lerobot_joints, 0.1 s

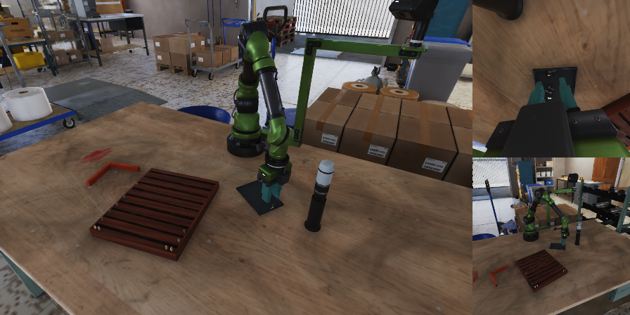R joints -30 27 14 114 -24 50 -30, 282 245 43, -2 -5 -100, 93 -38 0, 32. Camera 871 459 586, -72 -42 -54, -51 86 1
{"j1.pos": -30.0, "j2.pos": 27.0, "j3.pos": 14.0, "j4.pos": 113.8, "j5.pos": -24.2, "j6.pos": 50.1, "j7.pos": -30.1, "grip.pos": 34}

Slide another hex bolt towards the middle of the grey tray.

{"j1.pos": -30.2, "j2.pos": 27.5, "j3.pos": 13.8, "j4.pos": 113.4, "j5.pos": -24.5, "j6.pos": 50.6, "j7.pos": -30.0, "grip.pos": 31}
